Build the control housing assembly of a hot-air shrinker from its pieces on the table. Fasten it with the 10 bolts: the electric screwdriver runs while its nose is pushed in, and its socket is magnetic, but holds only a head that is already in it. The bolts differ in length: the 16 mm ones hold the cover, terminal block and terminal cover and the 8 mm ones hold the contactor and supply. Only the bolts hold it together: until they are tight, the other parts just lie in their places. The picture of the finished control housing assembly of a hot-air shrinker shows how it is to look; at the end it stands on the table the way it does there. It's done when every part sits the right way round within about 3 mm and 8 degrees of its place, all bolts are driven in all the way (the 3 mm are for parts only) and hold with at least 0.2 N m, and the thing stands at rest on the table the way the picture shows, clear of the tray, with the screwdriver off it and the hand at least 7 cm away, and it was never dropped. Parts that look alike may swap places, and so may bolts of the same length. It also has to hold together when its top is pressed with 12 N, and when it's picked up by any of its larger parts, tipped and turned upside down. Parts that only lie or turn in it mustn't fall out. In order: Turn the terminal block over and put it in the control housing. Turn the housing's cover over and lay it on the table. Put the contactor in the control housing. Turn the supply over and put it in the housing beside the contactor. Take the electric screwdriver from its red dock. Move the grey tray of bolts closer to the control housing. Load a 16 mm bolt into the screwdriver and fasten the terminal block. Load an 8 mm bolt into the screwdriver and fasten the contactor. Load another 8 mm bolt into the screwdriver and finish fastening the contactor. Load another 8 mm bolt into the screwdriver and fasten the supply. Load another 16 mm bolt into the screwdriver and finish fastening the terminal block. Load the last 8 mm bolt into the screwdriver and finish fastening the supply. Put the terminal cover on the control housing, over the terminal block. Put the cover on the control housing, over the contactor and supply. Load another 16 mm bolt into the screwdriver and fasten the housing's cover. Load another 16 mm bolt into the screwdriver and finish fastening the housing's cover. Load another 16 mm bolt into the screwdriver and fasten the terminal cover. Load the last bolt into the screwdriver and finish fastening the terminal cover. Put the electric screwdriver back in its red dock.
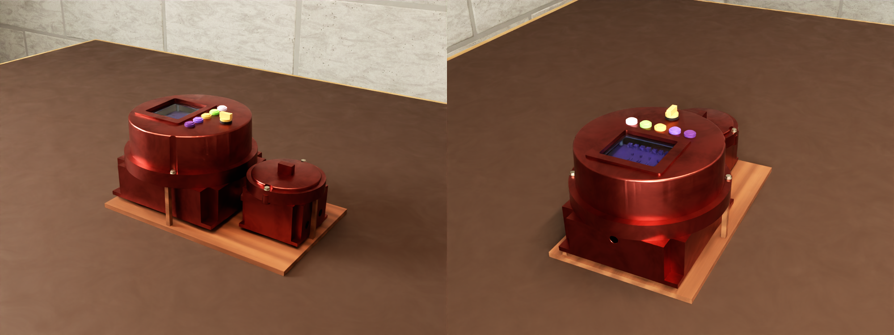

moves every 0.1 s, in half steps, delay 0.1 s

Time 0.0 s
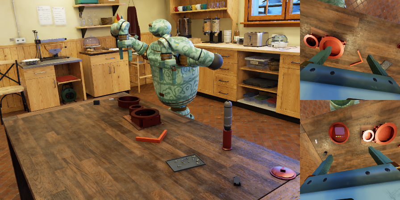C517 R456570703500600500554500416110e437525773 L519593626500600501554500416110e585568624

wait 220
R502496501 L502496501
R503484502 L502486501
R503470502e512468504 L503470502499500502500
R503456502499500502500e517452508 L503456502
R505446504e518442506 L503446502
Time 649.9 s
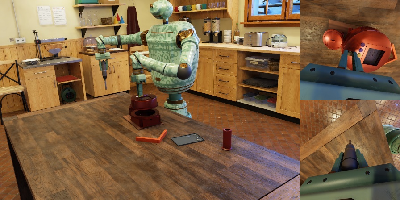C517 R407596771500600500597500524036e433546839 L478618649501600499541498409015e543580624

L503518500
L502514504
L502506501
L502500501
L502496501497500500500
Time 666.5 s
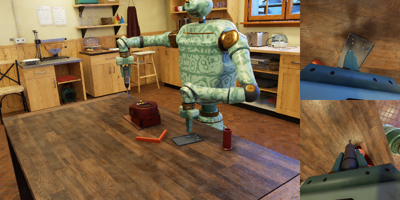C517 R455596695500600500597500524036e482546762 L541650577500600500546500411000e611596557

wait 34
L502504501
L500512503500498500500e500512510
L499518502
L500518500
L500514500
L500508500
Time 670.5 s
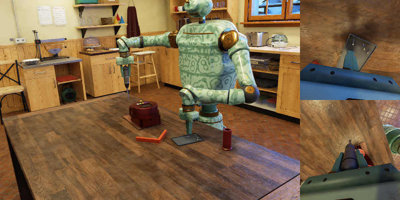C517 R455596695500600500597500524036e481546762 L541654577500600501547500412000e611599559

L502504501
L502504501
L502506501
hold
L500502500
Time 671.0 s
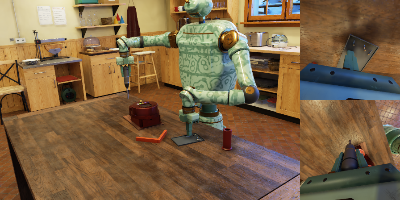C517 R455596695500600500597500524036e482546762 L541656577500600500547500412000e612599560

hold
L502502497
L505502494
L507502488
L508500486
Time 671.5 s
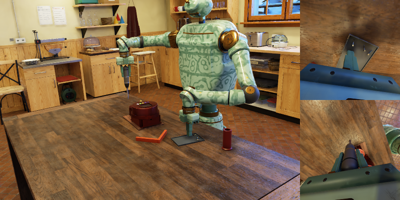C517 R455596695500600500597500524036e481546762 L542656577500600501547500412000e612599559

L509496489
L506490492
L502484494
L501478498
L500482500500504500500
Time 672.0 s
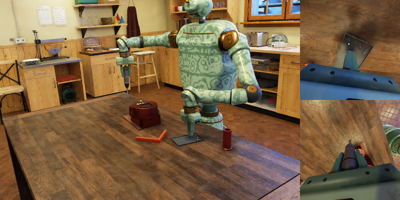C517 R455596695500600500597500524036e481546762 L543654574500600500547500412000e613597558

L499492502500512500500
L496494502500528500500
L496492502500542500514
L493490502500560500508
L491490505500574500500
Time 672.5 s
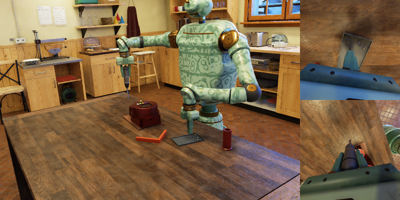C517 R455596695500600500597500524036e481546762 L542651575500600500524500403013e612595556

L489490507500576500500e486500502
L492492507500572500500
L496496505500558500500
L498502503500544500500
L498510503500526500500
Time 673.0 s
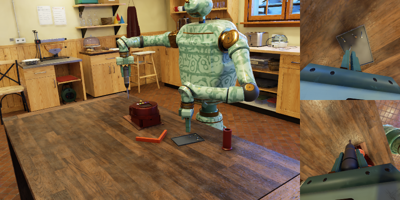C517 R455596695500600500597500524036e482546762 L540649576500600501466501406006e610595556

L499516502500512500500
L500514500
hold
hold
hold
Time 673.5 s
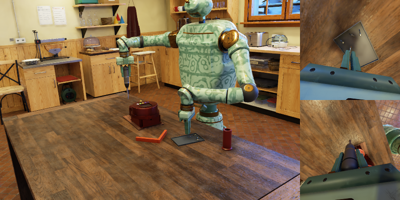C517 R455596695500600500597500524036e482546762 L539652576500600501454501411006e609596557

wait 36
L502502501500498500500
L502508501500496500500
L502514501500494500500
L500518500500492500500
L500516500500492500500
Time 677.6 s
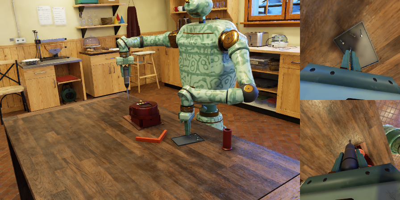C517 R455596695500600500597500524036e482546762 L539655577501600501458501409006e609597558

L500510500500494500500
L502506501
L502504501
L500504500
L500506500
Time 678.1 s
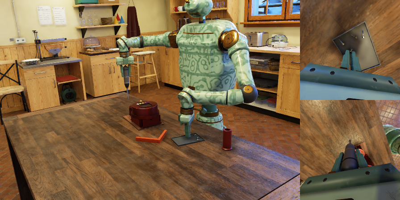C517 R455596695500600500597500524036e482546762 L539657577501600501461501408006e609598559

L500506500
hold
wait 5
L502500501
L502498501
hold
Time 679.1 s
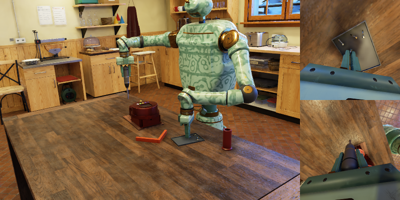C517 R455596695500600500597500524036e482546762 L539658577501600501461501408006e609598559

hold
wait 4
L500498500500500500494
hold
hold
hold
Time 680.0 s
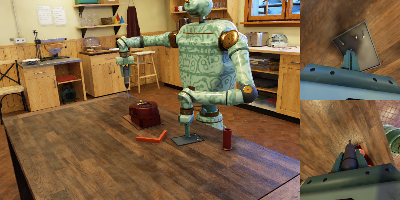C517 R455596695500600500597500524036e482546762 L539657577501600501461501408002e609598559

hold
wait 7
R502488501 L503492500
R502476501 L502480501
R500452500 L498470503500490500500
R500430500 L494466505500472500500
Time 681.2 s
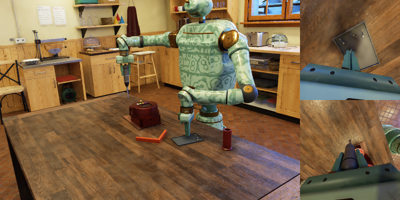C517 R455591695500600500597500524036e481545762 L539654577501600501463501407002e609597558

R508426486 L489466511500452500500
R523438464 L485468519500432500500e479504504
R536464444 L484472523502422494500
R543486435 L483472525507420488500
R547496433 L484474523512424481500
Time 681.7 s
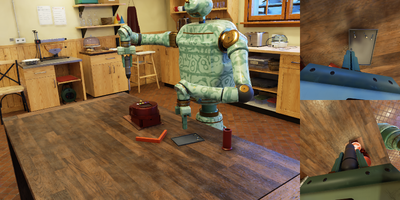C517 R462579685499600500597501524036e475541754 L535645582504600503524502403002e601596558

R550498433 L487478523516430477500
R550498430 L490480525519434472500
R545498429 L490482525523436470500
R543496429 L488482526528438471500e474488498
R543494432 L485482529532440475500
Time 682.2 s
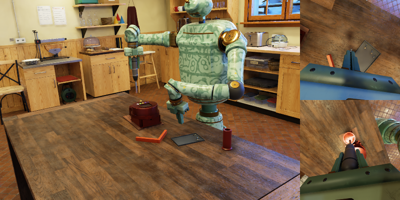C517 R473579668499600500597500524036e469539740 L532641587520595526573504432002e592591555

R546494432 L485482529536442480500
R549494431498502499500 L483484528538442484500
R546496432 L482488526540442488500e528520509
R545500429 L478488526542442492500
R547498427 L476488524542442495500
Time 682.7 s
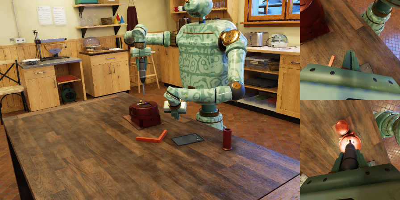C517 R486579647500600500597500523036e465536715 L526636596507572569599504487002e595594557

R545494429e506496418 L476488524541444499500
R544494430 L474490523542444505500
R544496433 L474490520541444512500e567546544
R544496433 L474492518541442516500
R544496433 L473490515538442520500
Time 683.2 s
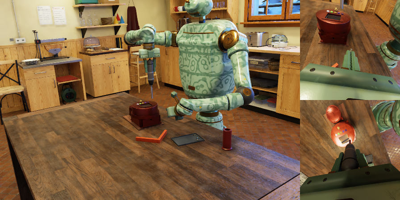C517 R498579628500600500597500523036e468534693 L519634601462540584592503540002e611604566

R546496432 L476490512535446520500
R547498430e532500423 L479492511531450519500
R545498429 L484494508523462516500
R544498430 L490496503515474509500
R537506443 L496496502508486506500
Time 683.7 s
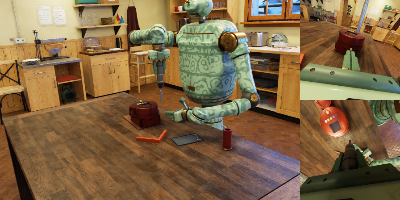C517 R511579609500600500597500523036e477533673 L514632603428512568569499572002e622613584

R528518458 L500498503
R514522475
R503518492
R498512499
R499508502 L502498501500500500500
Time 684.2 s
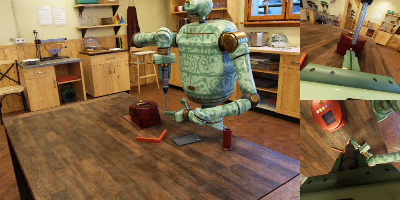C517 R514584603500600500597500523036e481536667 L514632603426511567567499574002e623613585

R500506500
R500504500
R500502500
hold
hold
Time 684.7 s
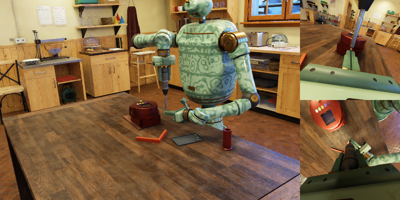C517 R514586603500600500597500523036e481538667 L514632603426511567567499574002e623613585

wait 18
R502498501
R500502503
R500506503
R500504503
R502502501
R500500500e500510500
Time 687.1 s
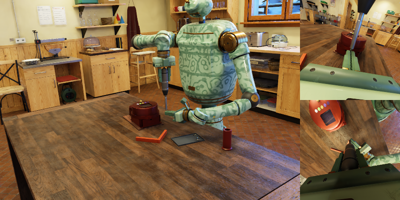C517 R514587603500600500597500523036e481539667 L514632603426511567567499574002e623613585

R500500500
R499502502
R502502501500488500500
R500500500500458500500
R500498500500432500500
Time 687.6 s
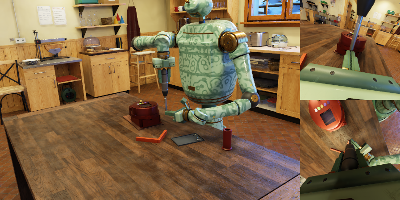C517 R514589603500600500595500530036e481542667 L514632603426511567567499574002e623613585

R502498501500424500500
R502498501500422500500e505534496
R502498501500420500500
R500498500500422500500
R500498500500422500500
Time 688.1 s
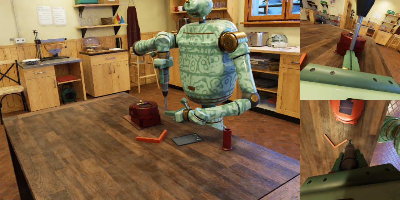C517 R514589603500600500551500586036e482550666 L514632603426511567567499574002e623613585

R500498500500446500500
R500498500500506500500e500504500
R502498501500558500500
R502498501500578500500
R500496503500578500500
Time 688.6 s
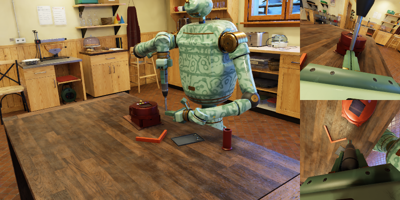C517 R514589603500600500549500587036e482549666 L514632603426511567567499574001e623613585

R500496503500578500500e494472505
R500496503499578502500
R502496501500580500500
R502494501500566500500
R502494501500536500500
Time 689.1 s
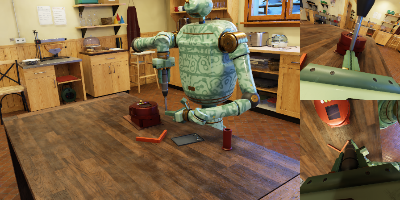C517 R514589603500600500593500538036e481542667 L514632603426511567567499574001e623613585

hold
hold
hold
hold
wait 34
L499500502500500500514
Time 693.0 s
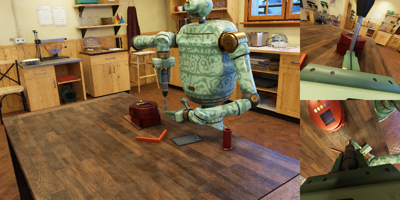C517 R514589603500600500597500523036e480540668 L514632603426510567567499574002e623613585

L499500502500500500507
L502500501
hold
R502496501
R502486501 L508500493
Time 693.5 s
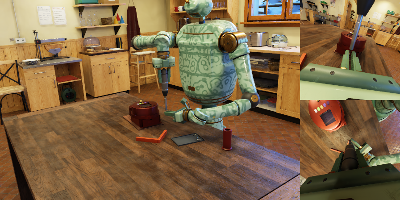C517 R514588603500600500597500523036e480540667 L514632603426510567567499574008e623614585

R500474503 L518504486498502499500
R497456510 L529508482489518494500e500482467
R496442522e491464518 L536508480477534487500
R486456550499500502500 L538508481467548484500
R479478580 L540510481464556482500
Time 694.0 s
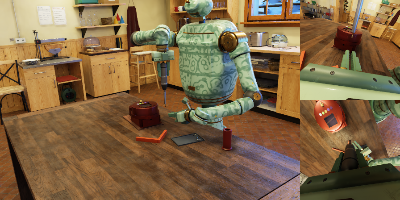C517 R512578609500600499597501523036e478533672 L521634598444526579582504557008e621608573

R473490593 L539510480462556480500
R473494596500502500500 L541510476458558482500
R475494594e466500585 L544510473457560487500
R475492594502500501500 L543512470458560492503e448462462
R473492593 L541512471456558498503
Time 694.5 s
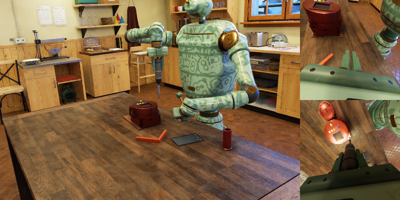C517 R506577631499600498598501522036e469531690 L531637593488558580599504512008e610598558

R475494594499500502500 L539512470454560504490
R478506587 L539514467455560508500
R479520572 L534512463459560511500e484486488
R490538543 L532514462461558515500
R498548516 L530516462462560519500
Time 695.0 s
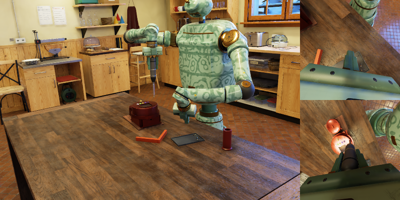C517 R499581653498600497598502522036e465535717 L542641583519588544588505452000e603591552

R502540504e499538502 L528516461466560524500
R502524501 L528516464471560528500
R502512501 L526516467472560529500e555516515
R502510501 L525516468474558530500
L520516475480548525500
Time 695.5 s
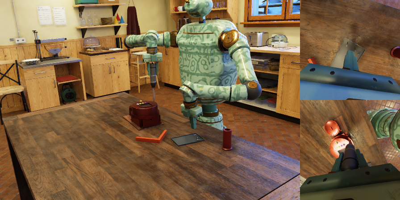C517 R499589653498600498598502522036e465542717 L548645573509599509548504412000e615593555

L515516481485536519500
L509518489491520511500
L504520498496508505500
L502516501
L502506501
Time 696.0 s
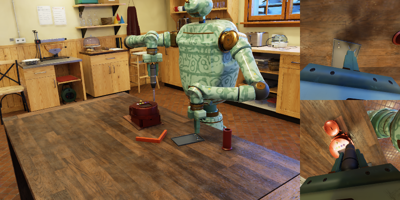C517 R499589653498600498598502522036e465542717 L551650570500600501531501405000e622594557

hold
hold
hold
hold
hold
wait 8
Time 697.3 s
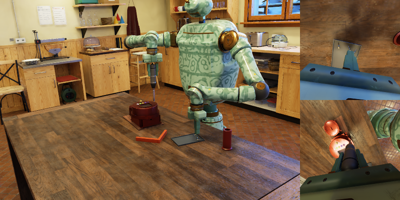C517 R499589653498600498598502522036e465542717 L551650570500600501531501405000e622594557

hold
hold
hold
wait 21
L500500500
L500506500
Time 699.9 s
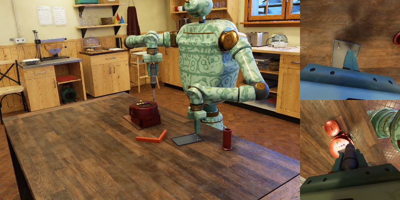C517 R499589653498600498598502522036e465542717 L551650570500600501531501405000e622594557

L500514500
L500520503497500500500
L500520503
L500512500
L500506500
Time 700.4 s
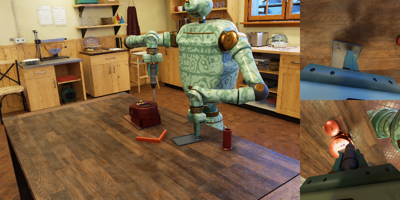C517 R499589653498600498598502522036e465542717 L550655571500600500531500405000e622596559

L500504500
L500504500
L500504500
L502502501
hold
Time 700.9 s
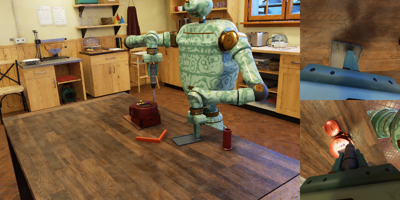C517 R499589653498600498598502522036e465542717 L550656570500600500531500405000e622597559

L502500501500498500500
L500500500500492500500
L500500500500484500500
L500500500500474500500
L498500499500466500500e501510508
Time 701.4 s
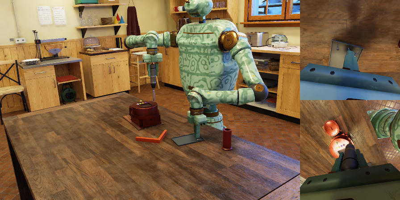C517 R499589653498600498598502522036e465542717 L550656570500600500539500408000e621597559

L497500500500464500500
L497500500500464500500
L498500499500464500500
L498500499502464501500
L499500502500464500500
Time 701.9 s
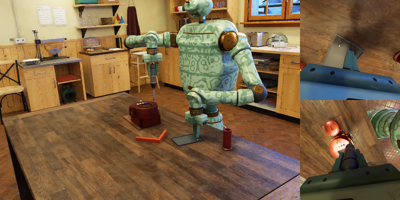C517 R499589653498600498597502522036e465542717 L550656570501600500567500426000e621599561

L499498502500464500500
L500494500500470500500
L501490498500478500500
L500482497
L500478500
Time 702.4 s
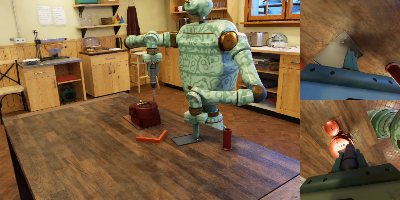C517 R499589653498600498598502522036e465542717 L549654570501600501585500447000e621599561

L499484502500508500500
L500494500500522500500
L502498501500540500500
L502496504500558500500e501498498
L502494504500574500500
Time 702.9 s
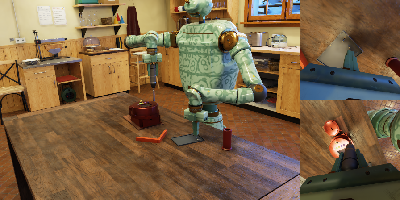C517 R499589653498600498598502522036e465542717 L549652570501600500571500430000e621597559

L501494506500586500500
L502494504500592500500
L502494504500596500500e499494494
L502494504500596500500
L501494506500596500514
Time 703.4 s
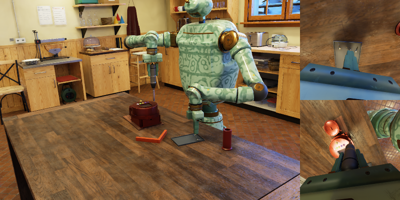C517 R499589653498600498597502522036e465542717 L549650571500600500496500400000e620595557

L501494506500596500508
L501494506500594500500e499496494
L501494506500594500500
L502496507500592500500
L502496504500588500500
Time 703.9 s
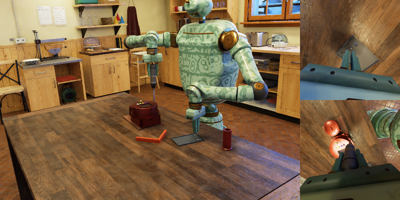C517 R499589653498600498598502522036e465542717 L549649573500600500420500440006e620593555

L500496503500578500500
L500500503500562500500e500502503
L502508504500544500500
L502514504500524500500
L502516501
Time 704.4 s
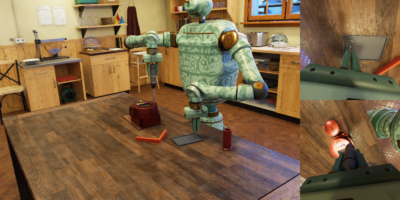C517 R499589653498600498597502522036e465542717 L550650574500600500400500494006e620594556

L500512500500502500500
hold
hold
hold
hold
